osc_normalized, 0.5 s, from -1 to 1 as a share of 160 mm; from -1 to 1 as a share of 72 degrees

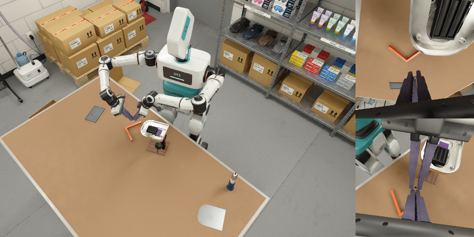R 417 -226 206, -16 47 -87, 95 32 -1, 2. L 406 -197 213, 16 -49 -86, 95 32 0, 11. Base. Camera 1301 498 1615, -56 -24 -79, -39 92 0

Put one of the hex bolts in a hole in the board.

[0.000, 0.000, 0.000, 0.000, 0.000, 0.000, 1.00, -0.002, 0.005, 0.008, 0.000, 0.000, 0.000, 0.83, 0.000, 0.000, 0.000]
